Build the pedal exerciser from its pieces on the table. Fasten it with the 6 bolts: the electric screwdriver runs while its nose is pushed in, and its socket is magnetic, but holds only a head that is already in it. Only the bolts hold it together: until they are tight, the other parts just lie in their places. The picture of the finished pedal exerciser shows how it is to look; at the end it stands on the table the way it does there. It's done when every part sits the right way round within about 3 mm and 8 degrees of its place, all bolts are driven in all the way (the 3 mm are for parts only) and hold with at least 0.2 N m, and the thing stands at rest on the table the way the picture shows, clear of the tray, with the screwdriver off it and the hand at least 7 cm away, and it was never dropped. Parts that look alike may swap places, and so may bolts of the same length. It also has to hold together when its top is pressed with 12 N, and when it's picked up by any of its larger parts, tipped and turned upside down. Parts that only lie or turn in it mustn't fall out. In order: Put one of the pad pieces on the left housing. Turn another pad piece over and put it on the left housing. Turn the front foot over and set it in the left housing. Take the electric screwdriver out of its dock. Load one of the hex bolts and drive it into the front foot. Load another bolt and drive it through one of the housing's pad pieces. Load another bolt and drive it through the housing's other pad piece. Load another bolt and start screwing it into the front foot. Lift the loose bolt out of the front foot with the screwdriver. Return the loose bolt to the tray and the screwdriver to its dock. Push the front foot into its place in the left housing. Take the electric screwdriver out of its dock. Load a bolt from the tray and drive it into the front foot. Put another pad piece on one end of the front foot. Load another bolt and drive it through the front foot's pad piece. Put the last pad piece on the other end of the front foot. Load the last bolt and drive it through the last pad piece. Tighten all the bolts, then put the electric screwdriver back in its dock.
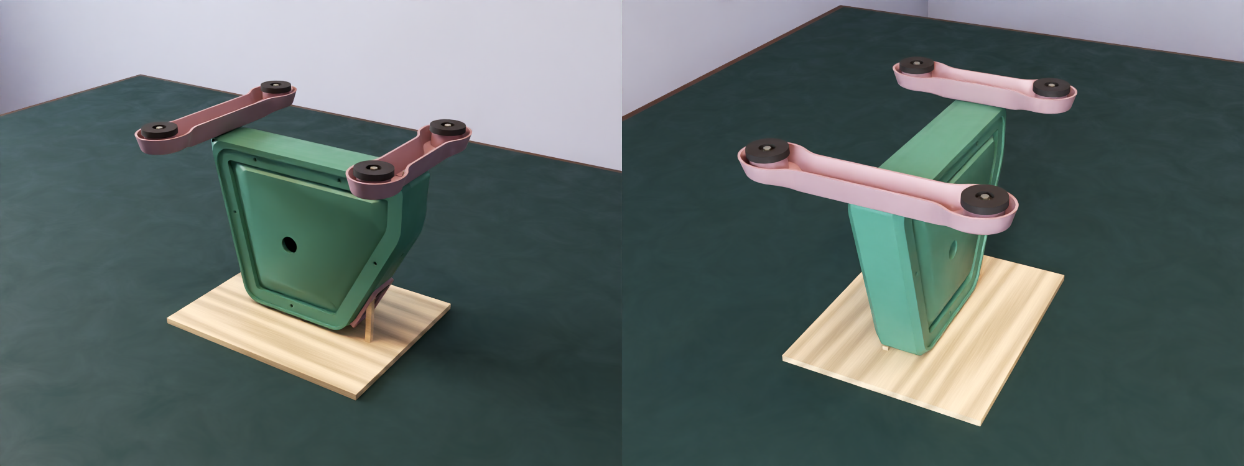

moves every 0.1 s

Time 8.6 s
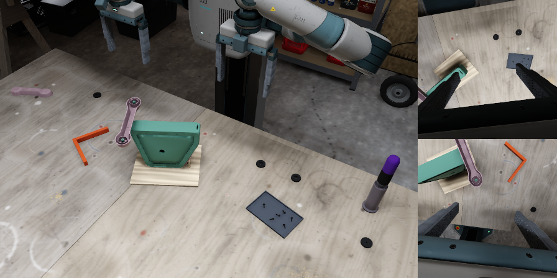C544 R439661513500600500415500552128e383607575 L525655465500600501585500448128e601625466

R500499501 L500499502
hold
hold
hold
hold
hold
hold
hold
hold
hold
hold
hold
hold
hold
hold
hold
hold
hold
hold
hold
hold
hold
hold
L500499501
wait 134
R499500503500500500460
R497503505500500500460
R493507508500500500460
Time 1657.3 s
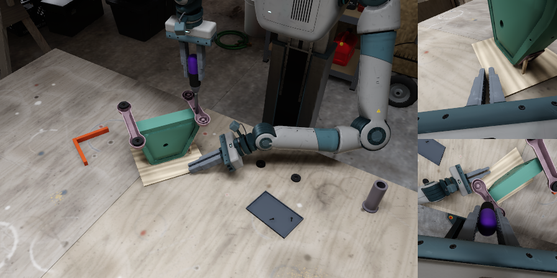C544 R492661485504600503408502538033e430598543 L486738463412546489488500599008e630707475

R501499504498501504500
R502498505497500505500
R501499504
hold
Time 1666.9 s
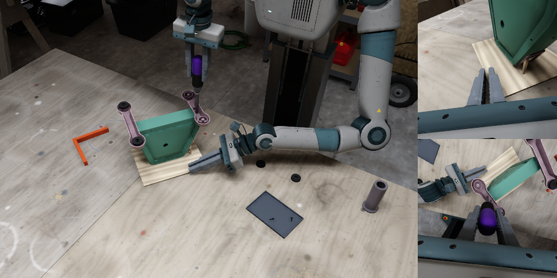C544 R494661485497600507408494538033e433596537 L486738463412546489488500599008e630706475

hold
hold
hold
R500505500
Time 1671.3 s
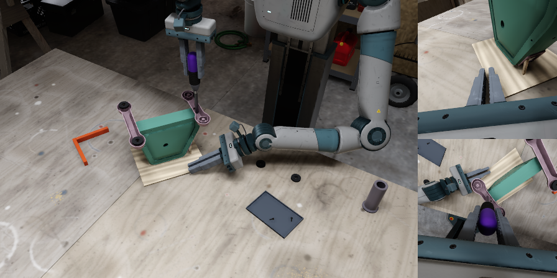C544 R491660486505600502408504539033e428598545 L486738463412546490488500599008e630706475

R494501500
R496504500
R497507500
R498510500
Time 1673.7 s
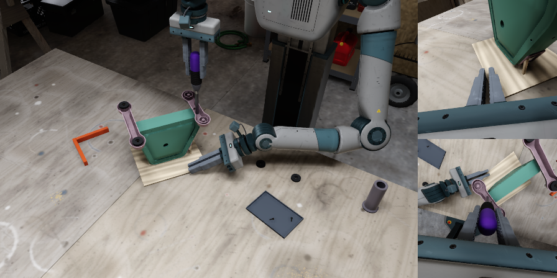C544 R493660486500600498408501538033e429597544 L486738463412546490488500599008e630706475

R498498500503500502500
R498499501
hold
hold
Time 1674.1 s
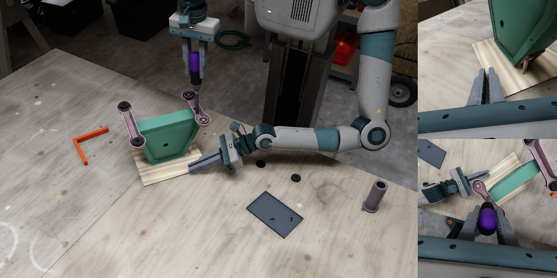C544 R492660486501600498408502538033e429597544 L486738463412546490488500599008e630706475

hold
hold
hold
hold
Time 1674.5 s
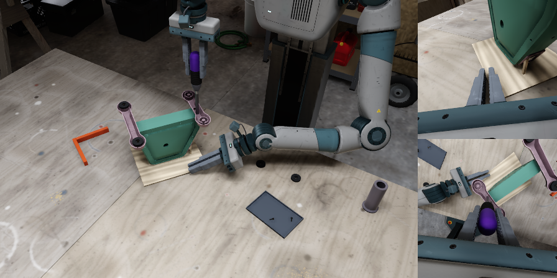C544 R492660486501600498408501538033e429597544 L486738463412546490488500599008e630706475

hold
hold
hold
hold
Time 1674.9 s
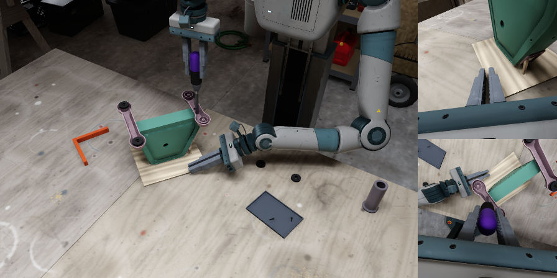C544 R492660486501600498408502538033e429597544 L486738463412546489488500599008e630706475

hold
hold
hold
hold
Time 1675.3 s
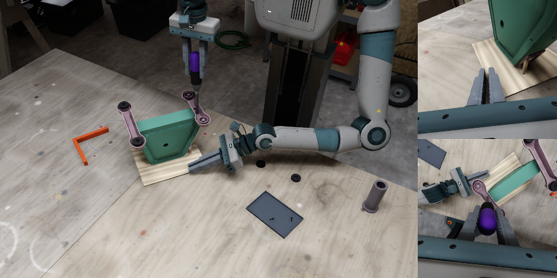C544 R492660486501600498408501538033e429597544 L486738463412546489488500599008e630706475

hold
hold
hold
hold
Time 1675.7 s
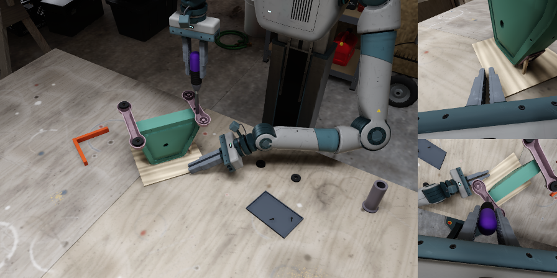C544 R492660486501600497408502538033e429597544 L486738463412546489488500599008e630706475

hold
hold
hold
R499499503499500501500
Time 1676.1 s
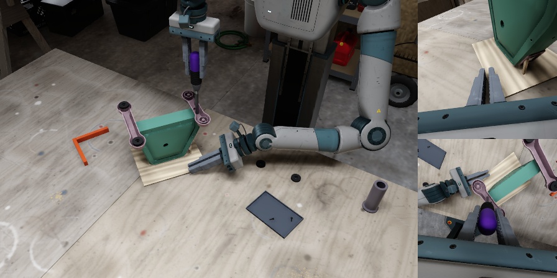C544 R492660486501600498408502538033e429597544 L486738463412546489488500599008e630706475

R498500505497500500500
R497500508497500500500
R497501508
R498503506e497499508
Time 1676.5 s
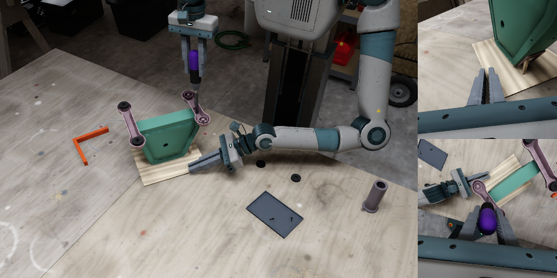C544 R492660488502600493408504538033e427598548 L486738463412546489488500599008e630706475

R499506504 Le495503500
R499508502
R499510501
hold
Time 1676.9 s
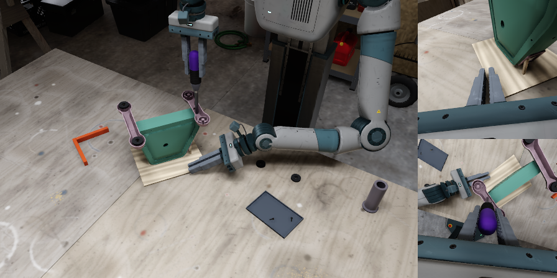C544 R492661488501600492407504538033e427597549 L486738463412546489488500599008e630707475

R498508502
hold
hold
hold
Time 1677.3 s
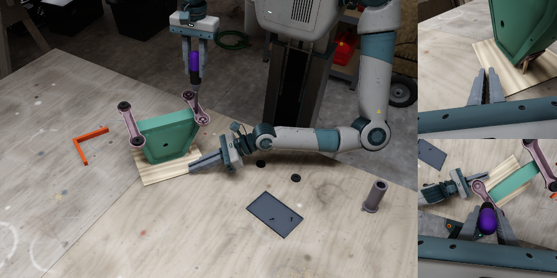C544 R492661489500600492408503538033e427597548 L486738463412546489488500599008e630707475

R498506501
R499502499504500500500
R500498497506500501500
R501496495508500501500
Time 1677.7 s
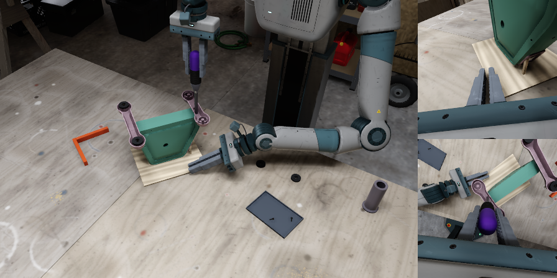C544 R492661488500600494408502538033e428597547 L486738463412546489488500599008e630707475

R501496494508500501500
hold
hold
hold
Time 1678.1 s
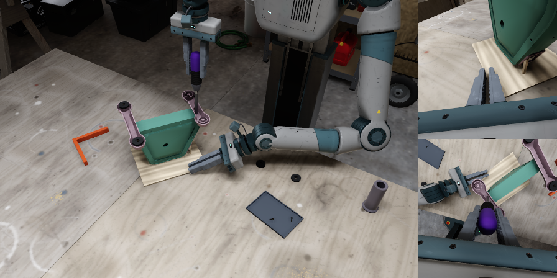C544 R493660487499600498408500538033e430596544 L486738463412546490488500599008e630707475

hold
R498499500
hold
hold
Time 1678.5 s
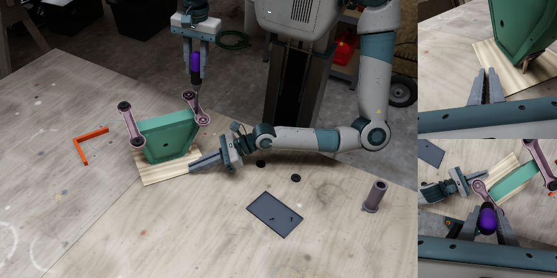C544 R493660487499600498408500538033e430596544 L486738463412546489488500599008e630707475

hold
hold
hold
hold
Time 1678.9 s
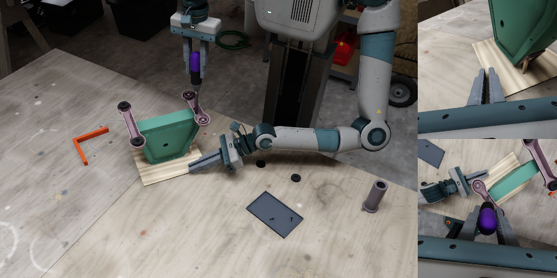C544 R493660487499600498408500538033e430596544 L486738463412546489488500599008e630707475

hold
hold
hold
hold
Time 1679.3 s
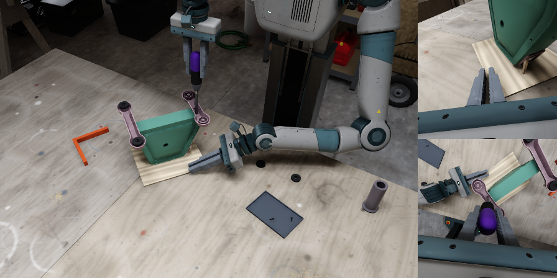C544 R493660487499600498408500538033e430596544 L486738463412546489488500599008e630707475

hold
hold
hold
hold
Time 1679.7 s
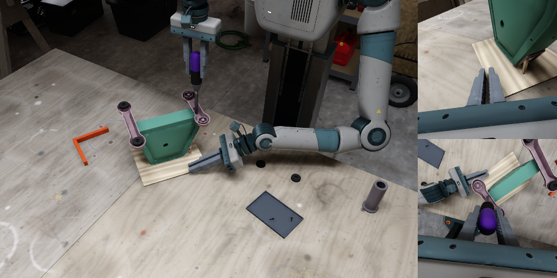C544 R493660487499600498408500538033e430596544 L486738463412546489488500599008e630707475

hold
hold
hold
hold
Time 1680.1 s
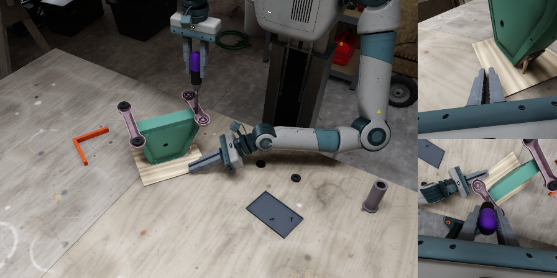C544 R493660487499600498408500538033e430596544 L486738463412546489488500599008e630707475

hold
hold
hold
hold
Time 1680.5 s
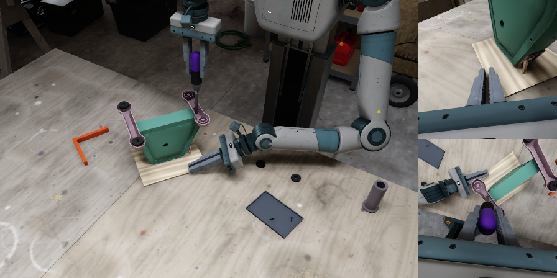C544 R493660487499600498408500538033e430596544 L486738463412546489488500599008e630707475

hold
hold
hold
R499499500502500503500
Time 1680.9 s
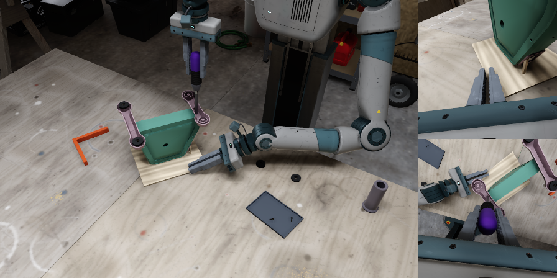C544 R493660487499600498408500538033e430596544 L486738463412546489488500599008e630707475

R500499501500500506500
R503499502500500507500
R505500503
R504502503
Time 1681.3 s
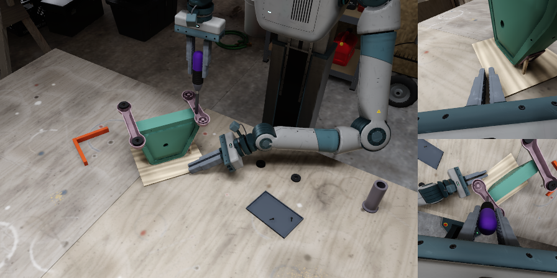C544 R494660487495600497408497538033e431595542 L486738463412546489488500599008e630707475

R502504502
R500507502
R500509501
R499509501503501502500
